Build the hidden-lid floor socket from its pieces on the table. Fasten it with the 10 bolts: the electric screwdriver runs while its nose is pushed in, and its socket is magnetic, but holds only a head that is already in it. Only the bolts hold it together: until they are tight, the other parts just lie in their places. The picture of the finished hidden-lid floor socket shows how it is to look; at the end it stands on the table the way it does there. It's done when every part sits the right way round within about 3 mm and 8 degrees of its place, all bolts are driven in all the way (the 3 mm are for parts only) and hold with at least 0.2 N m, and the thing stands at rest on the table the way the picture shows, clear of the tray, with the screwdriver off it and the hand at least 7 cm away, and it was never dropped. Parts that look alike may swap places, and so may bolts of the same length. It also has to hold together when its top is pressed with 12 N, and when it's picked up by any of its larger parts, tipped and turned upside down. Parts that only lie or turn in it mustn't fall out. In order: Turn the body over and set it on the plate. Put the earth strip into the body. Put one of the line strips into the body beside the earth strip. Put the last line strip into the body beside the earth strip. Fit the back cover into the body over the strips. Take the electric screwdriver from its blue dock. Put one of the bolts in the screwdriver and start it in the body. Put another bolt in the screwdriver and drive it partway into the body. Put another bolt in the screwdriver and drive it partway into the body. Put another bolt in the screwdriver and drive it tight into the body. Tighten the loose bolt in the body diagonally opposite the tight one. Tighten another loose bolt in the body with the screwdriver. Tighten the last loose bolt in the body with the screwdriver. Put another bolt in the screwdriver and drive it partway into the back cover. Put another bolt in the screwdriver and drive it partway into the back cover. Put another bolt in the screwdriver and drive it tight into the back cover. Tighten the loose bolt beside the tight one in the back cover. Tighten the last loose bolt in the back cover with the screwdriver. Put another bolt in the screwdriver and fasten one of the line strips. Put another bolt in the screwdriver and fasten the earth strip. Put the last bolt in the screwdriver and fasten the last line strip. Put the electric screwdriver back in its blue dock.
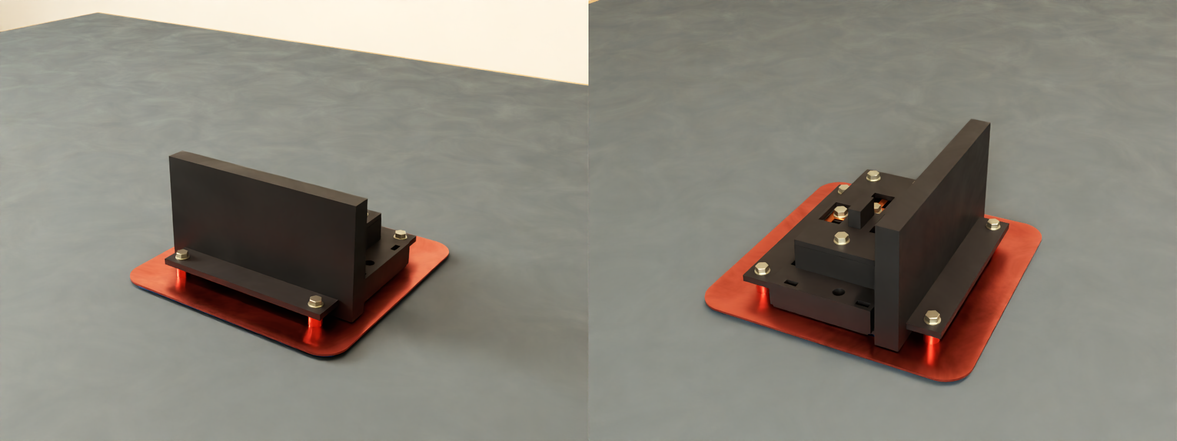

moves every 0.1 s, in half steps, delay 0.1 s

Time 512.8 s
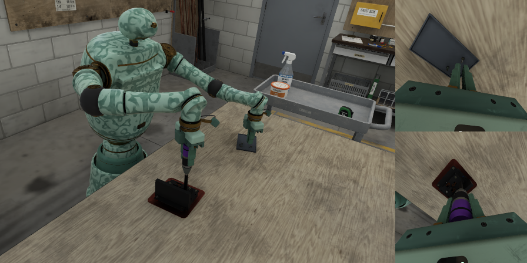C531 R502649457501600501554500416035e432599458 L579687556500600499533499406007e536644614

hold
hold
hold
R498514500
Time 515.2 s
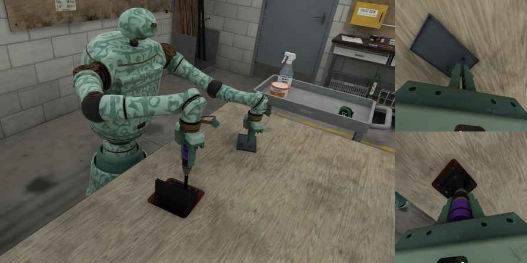C531 R503650457501600501554500416035e432604458 L579687555500600499533499406007e536644614

R498494500
R499486502
R499478504
R503466514
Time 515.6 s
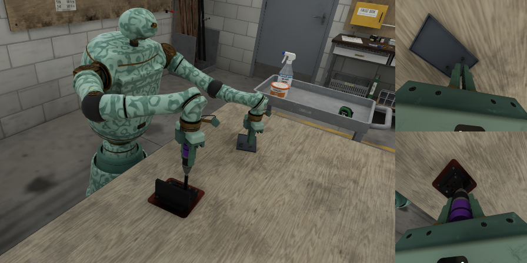C531 R503649457501600501554501416035e432603458 L580688555499600499533499406007e536644614

R510468522
R515484527
R515500527
R509508520
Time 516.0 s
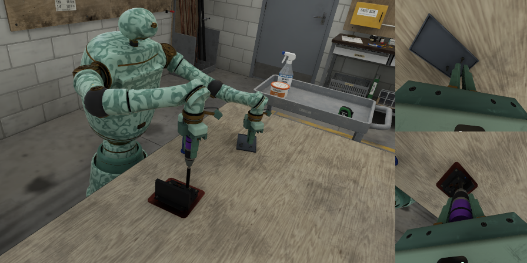C531 R505644461501600501554501416035e435600459 L580687555500600499533499406007e536644614

R503508512
R499506504
R498504500
R498502500
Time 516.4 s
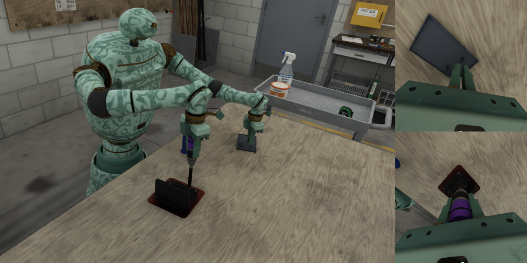C531 R506646464500600502554501416035e436601460 L580688555500600499533499406007e536644614

R499500502
hold
hold
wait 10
R500500500
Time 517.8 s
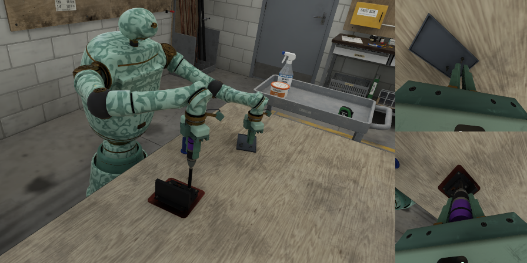C531 R506647464500600502554501416035e436601460 L580688555499600499533499406007e536644614

R498506500
R499510502
R499510502
R498514500
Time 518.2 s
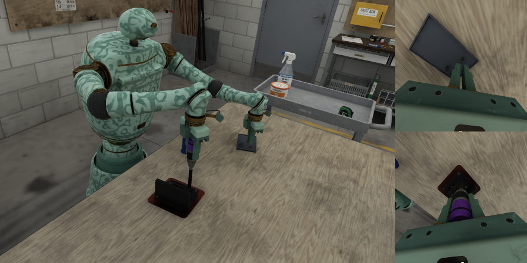C531 R506648464501600501554501416035e436602460 L580688555500600499533499406007e536644614

R498512500500500502500
hold
R500510498
R498512499
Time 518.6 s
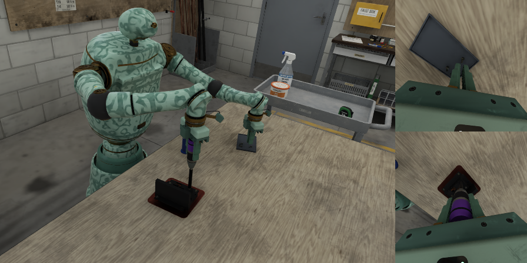C531 R506648464501600501554501416035e436602460 L580688555500600499533499406007e535644614

hold
hold
hold
R498514500
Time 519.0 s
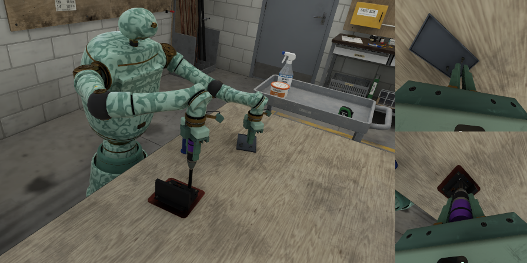C531 R506649464500600501554500416035e436602460 L579688555500600499533499406007e535644614

hold
R498512499
hold
hold
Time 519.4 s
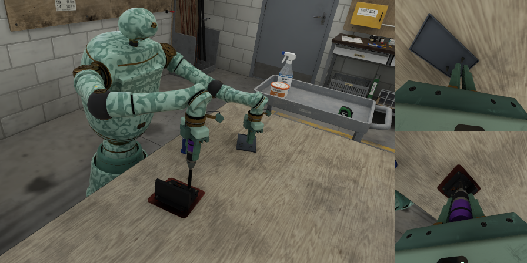C531 R506649464500600501554500416035e437602460 L579688555500600499533499406007e535644614

R500512498
R498514499
hold
hold
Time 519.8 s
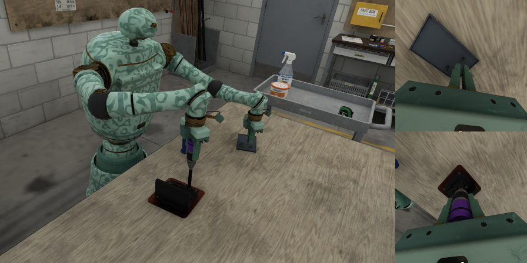C531 R506649465500600502554502416034e437602460 L579687556500600499533499406007e535644614

hold
R499512502
R500512500
hold
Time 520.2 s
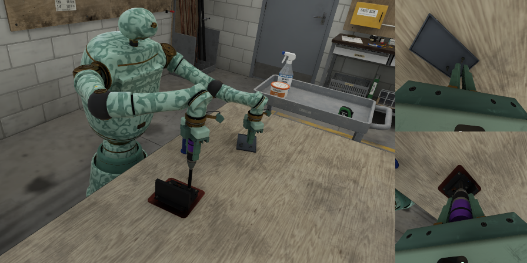C531 R506649465501600502554501416035e437602460 L580688556500600499533499406007e535644614

hold
hold
hold
hold
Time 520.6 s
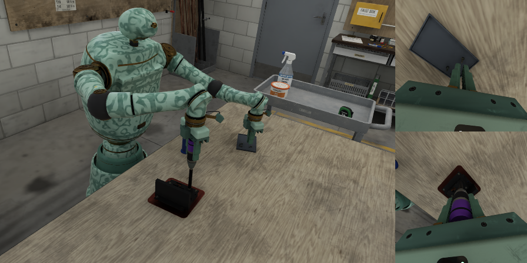C531 R506649464501600501554501416035e436602460 L580688556500600499533499406007e536644614

hold
hold
R498508500
hold
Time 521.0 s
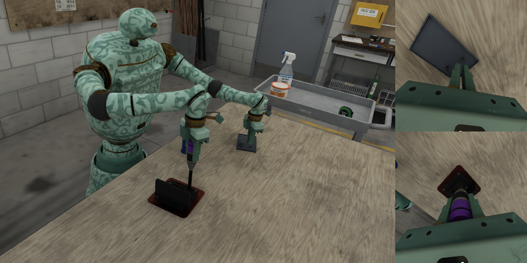C531 R506649464501600501554501416035e436603460 L580688555500600499533499406007e536644614

R498508500
R496508501
hold
R496508499
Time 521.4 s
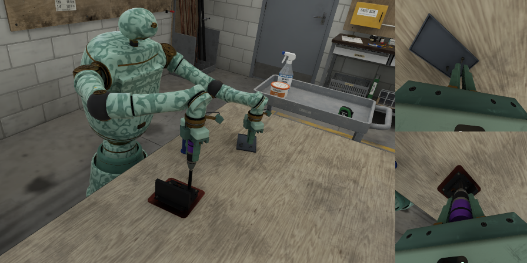C531 R506650464501600501554500416035e436603459 L580688555500600499533499406007e536644614

R496510499
R498510499
R498508499
R498508499
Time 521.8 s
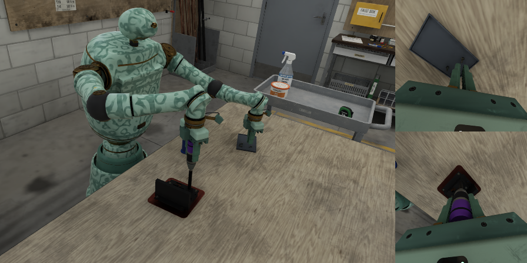C531 R506650464501600501554501416035e436603459 L580688555500600499533499406007e536644614

R498510499
R500510498
hold
R500508498
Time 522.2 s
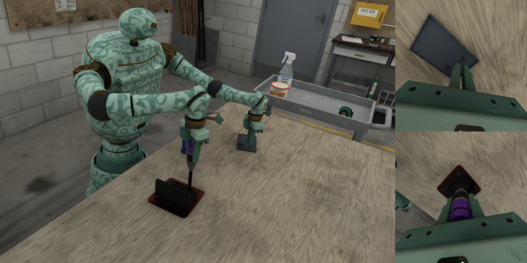C531 R506650464500600502554501416035e436603459 L580687555500600499533499406007e536644614

hold
R500510500
hold
R498508500
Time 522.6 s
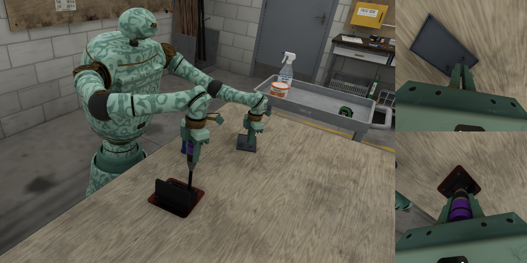C531 R506650464500600501554501416035e437603460 L579687555500600499533499406007e536644614

R496510501
hold
hold
R498508499
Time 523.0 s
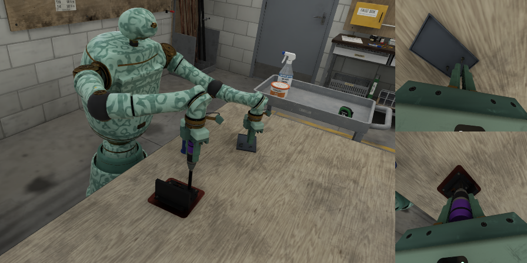C531 R506650464501600501554500416035e436603459 L579687555500600499533499406007e536644614

hold
R498510499
hold
hold
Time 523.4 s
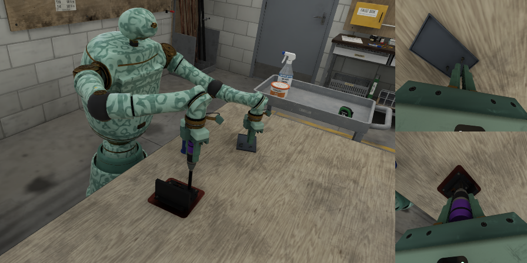C531 R506650464501600501554501416035e436603459 L580687555500600499533499406007e536644614

hold
hold
hold
hold
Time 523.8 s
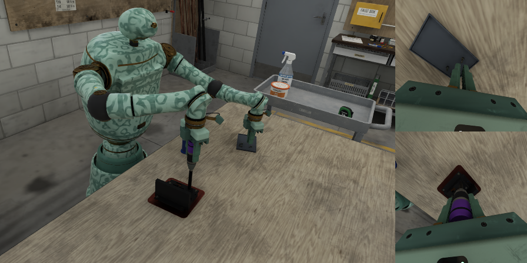C531 R506650464501600501554501416035e436603460 L580688555500600499533499406007e536644614

hold
hold
R498506500
R498504500
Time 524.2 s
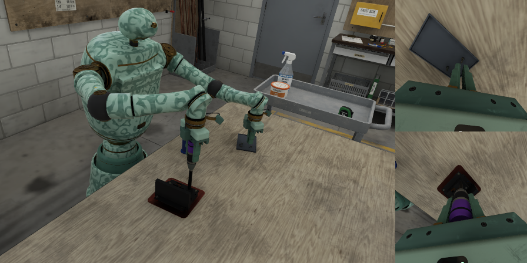C531 R506650464501600501554501416035e436603460 L580688555500600499533499406007e536644614

R498498499
R498492499
R496486499
R492476502
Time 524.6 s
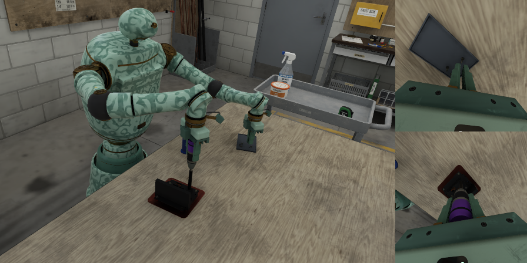C531 R506649464500600502554501416035e436603460 L580688555499600499533499406007e536644614

R477466506
R461468510
R443478513
R430486516
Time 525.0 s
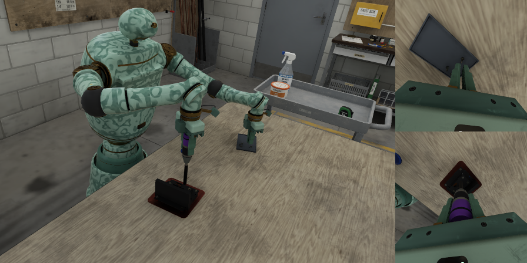C531 R500643465500600501554501416035e433599458 L580687555499600499533499406007e536644614

R437498518
R451510517
R472514511
R489510505
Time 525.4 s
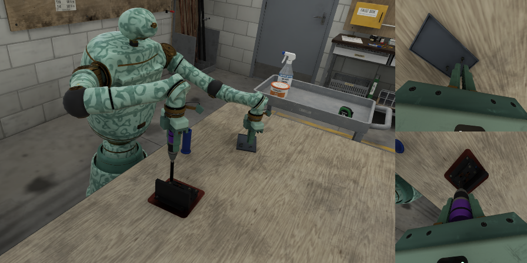C531 R489644468500600501554501416035e421599455 L580687555500600499533499406007e536644614

R499506502
R499504502
hold
R498500500
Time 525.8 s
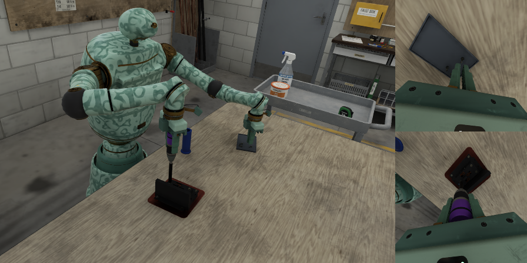C531 R488646469500600501554501416035e420600454 L580688555499600499533499406007e536644614

hold
hold
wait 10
R499500502
R501506504
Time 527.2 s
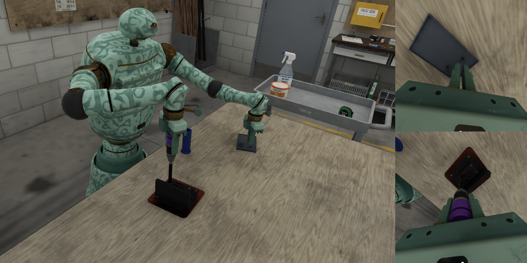C531 R488646469500600501554501416035e420600454 L580688555499600499533499406007e536644614

R500510502
R500512502
R498510500
R498512500
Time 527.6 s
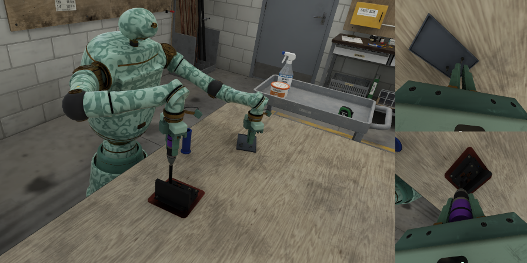C531 R488649469500600502554502416035e420601454 L580688555500600499533499406007e536644614

R498512500
hold
R498508500
R498510500
